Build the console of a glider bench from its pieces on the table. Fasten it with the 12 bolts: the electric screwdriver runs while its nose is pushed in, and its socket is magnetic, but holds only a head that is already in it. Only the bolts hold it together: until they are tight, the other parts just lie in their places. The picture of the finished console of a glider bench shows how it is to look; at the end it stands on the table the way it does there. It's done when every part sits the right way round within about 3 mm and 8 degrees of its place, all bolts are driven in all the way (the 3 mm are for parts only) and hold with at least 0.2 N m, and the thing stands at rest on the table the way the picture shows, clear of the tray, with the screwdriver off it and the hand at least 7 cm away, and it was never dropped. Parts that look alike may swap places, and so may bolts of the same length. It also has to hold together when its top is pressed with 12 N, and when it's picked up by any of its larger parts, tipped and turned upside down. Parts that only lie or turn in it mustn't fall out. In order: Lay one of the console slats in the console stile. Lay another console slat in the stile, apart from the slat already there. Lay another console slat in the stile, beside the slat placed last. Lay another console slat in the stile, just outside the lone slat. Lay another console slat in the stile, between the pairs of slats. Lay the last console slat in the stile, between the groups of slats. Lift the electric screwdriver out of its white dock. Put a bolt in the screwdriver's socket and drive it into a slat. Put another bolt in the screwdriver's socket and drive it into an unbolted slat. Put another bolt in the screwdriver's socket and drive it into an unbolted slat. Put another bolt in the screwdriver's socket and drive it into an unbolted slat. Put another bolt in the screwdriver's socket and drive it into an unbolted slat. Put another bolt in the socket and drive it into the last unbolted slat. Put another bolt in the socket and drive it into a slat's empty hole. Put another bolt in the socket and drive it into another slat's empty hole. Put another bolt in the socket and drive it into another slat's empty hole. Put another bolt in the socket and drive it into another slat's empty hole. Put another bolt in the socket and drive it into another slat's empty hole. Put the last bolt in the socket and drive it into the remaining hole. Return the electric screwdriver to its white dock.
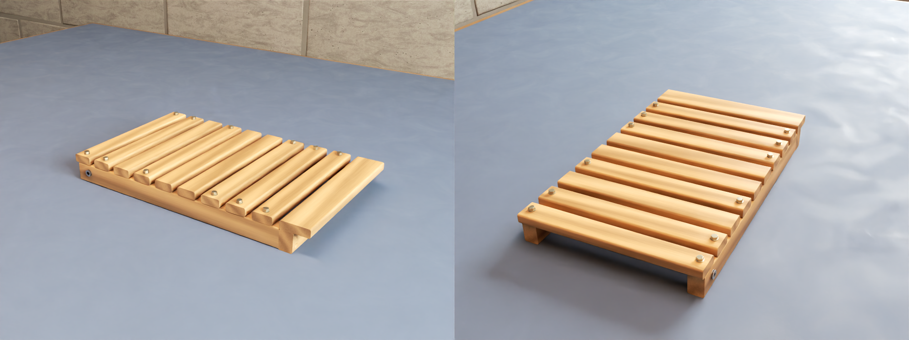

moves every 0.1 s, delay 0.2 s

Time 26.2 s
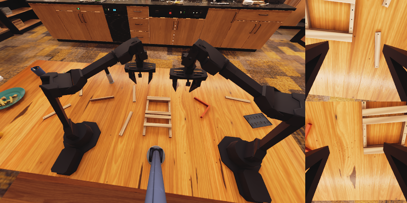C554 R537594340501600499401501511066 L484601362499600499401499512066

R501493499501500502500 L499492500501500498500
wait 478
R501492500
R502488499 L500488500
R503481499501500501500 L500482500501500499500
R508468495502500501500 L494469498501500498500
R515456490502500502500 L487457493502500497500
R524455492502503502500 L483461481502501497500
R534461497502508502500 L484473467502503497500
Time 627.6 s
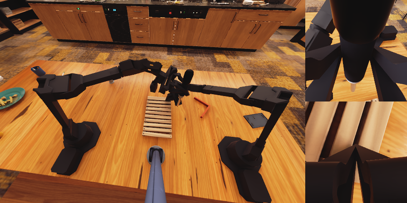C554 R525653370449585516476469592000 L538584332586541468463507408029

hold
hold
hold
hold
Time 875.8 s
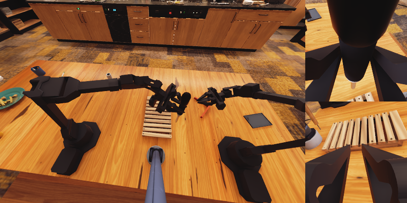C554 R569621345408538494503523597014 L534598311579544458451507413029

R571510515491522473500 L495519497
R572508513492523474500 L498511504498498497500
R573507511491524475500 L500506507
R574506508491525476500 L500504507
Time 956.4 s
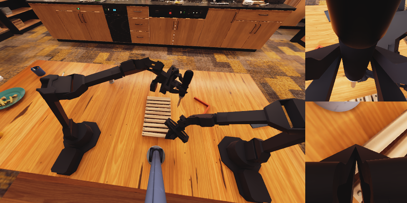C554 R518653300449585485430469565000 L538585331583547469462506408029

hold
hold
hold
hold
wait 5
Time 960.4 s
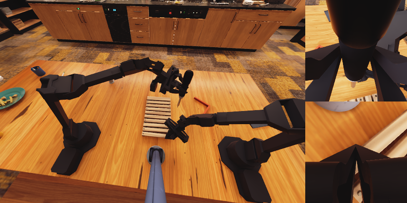C554 R518653300449585485430469565000 L538585331583547469462506408029

hold
hold
hold
hold
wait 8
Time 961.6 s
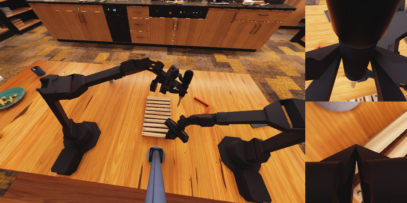C554 R518653300449585485430469565000 L538585331583547469462506408029

hold
hold
hold
hold
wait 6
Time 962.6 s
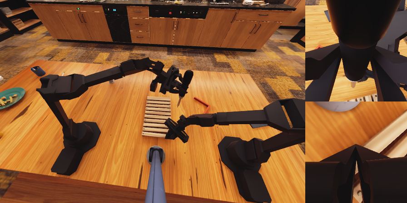C554 R518653300449585485430469565000 L538585331583547469462506408029

hold
hold
hold
hold
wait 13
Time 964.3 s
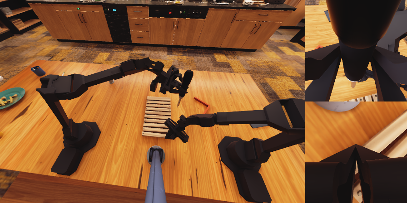C554 R518653300449585485430469565000 L538585331583547469462506408029

hold
hold
hold
hold
R504503505
R504503506
hold
R504502507
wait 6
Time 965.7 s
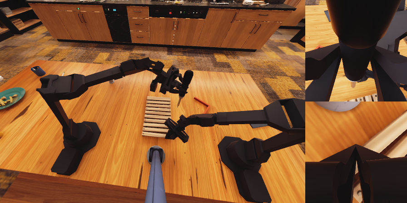C554 R519653300449585485430469564000 L538585331583547469462506408029

hold
hold
hold
hold
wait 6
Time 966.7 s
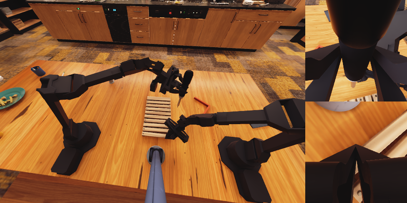C554 R519653300449585485430469564000 L538585332583547469462506408029

hold
hold
hold
hold
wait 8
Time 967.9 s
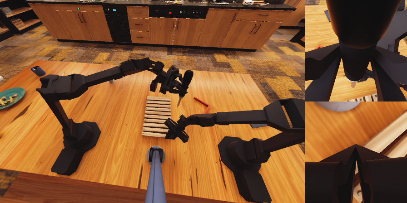C554 R519653300449585485430469564000 L538585332583547469462506408029

hold
hold
hold
hold
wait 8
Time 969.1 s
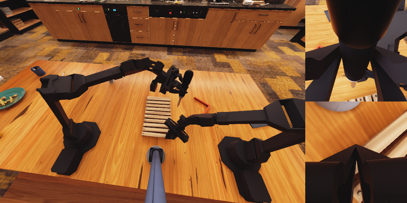C554 R519653300449585485430469564000 L538585332583547469462506408029

hold
hold
hold
hold
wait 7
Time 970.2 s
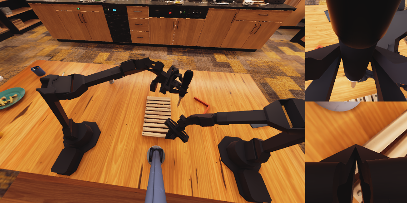C554 R519653300449585485430469564000 L538585332583547469462506408029

hold
hold
hold
hold
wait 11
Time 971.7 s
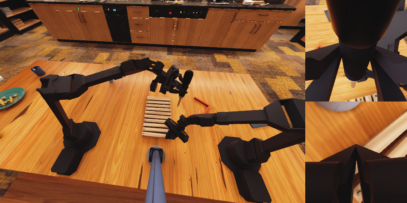C554 R519653300449585485430469564000 L538585332583547469462506408029

hold
hold
hold
hold
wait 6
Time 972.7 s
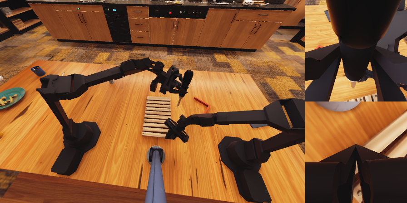C554 R519653300449585485430469564000 L538585332583547469462506408029

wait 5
R501498505501501500500
R498490500501500502500
R496481499501500503500
R494472500501499504500
R493466500
R492463501
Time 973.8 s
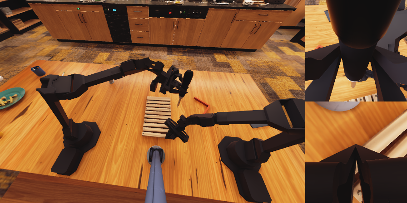C554 R519653300449585485430470565000 L538585332583547469462506408029

R493469502
R494475502
R495483501
R497489501501500503500
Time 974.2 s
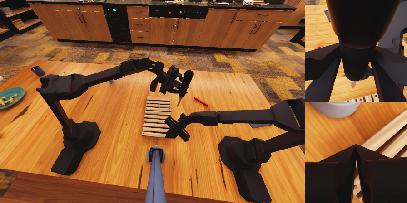C554 R518647299449585484430470565000 L538585332583547469462506408029

R497491500501500502500
hold
hold
hold
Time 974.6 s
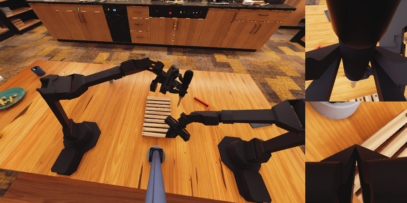C554 R518646300449585484430470564000 L538585332583547469462506408029

hold
hold
hold
hold
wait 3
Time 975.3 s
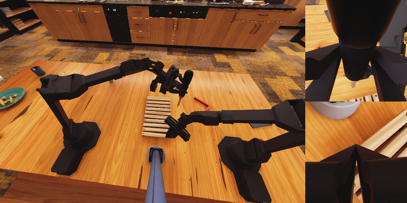C554 R518646299449585484430470564000 L538585332583547469462506408029

hold
hold
hold
hold
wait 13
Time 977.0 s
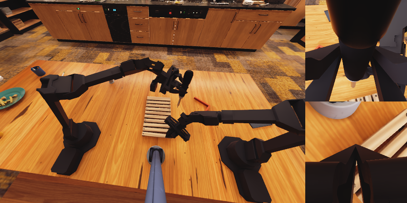C554 R518646299449585484430470564000 L538585332583547469462506408029

hold
hold
hold
hold
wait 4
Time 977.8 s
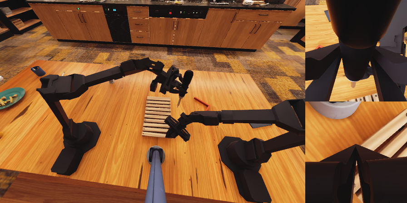C554 R518646299449585484430470564000 L538585332583547469462506408029

hold
hold
hold
hold
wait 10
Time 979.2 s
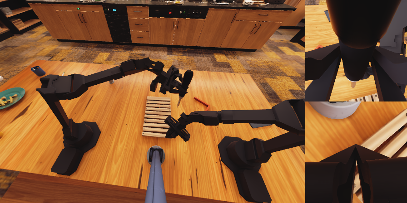C554 R518646299449585484430470564000 L538585332583547469462506408029

hold
hold
hold
hold
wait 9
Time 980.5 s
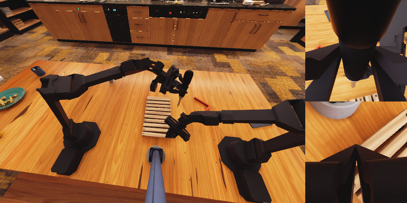C554 R518646299449585484430470564000 L538585332583547469462506408029

hold
hold
hold
hold
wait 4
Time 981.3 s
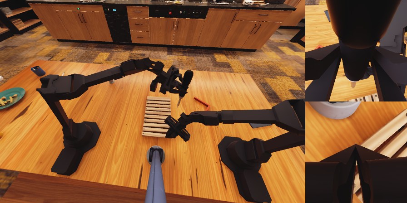C554 R518646299449585484430470564000 L538585332583547469462506408029

hold
hold
hold
hold
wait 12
